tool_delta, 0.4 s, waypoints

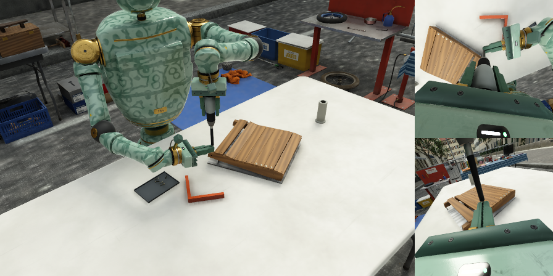R -34 753 1019, 91 12 39, 40 0 -92, 2. L -25 597 1021, 0 100 1, -99 -1 11, 36. Base. Camera 893, -3 57 82, 100 6 0

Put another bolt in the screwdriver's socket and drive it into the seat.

R501500500500501499498 L498501502501501500490
